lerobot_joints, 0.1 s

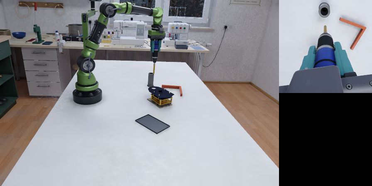R joints -24 20 -1 77 -30 99 -118, 409 178 266, 1 0 -100, 93 36 0, 35. Camera 222 -1189 571, 7 91 -41, 100 -5 4
{"j1.pos": -24.3, "j2.pos": 20.2, "j3.pos": -1.1, "j4.pos": 77.4, "j5.pos": -29.8, "j6.pos": 98.7, "j7.pos": -118.1, "grip.pos": 37}

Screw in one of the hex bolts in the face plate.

{"j1.pos": -20.0, "j2.pos": 19.1, "j3.pos": -3.9, "j4.pos": 79.1, "j5.pos": -28.6, "j6.pos": 98.0, "j7.pos": -115.6, "grip.pos": 0}
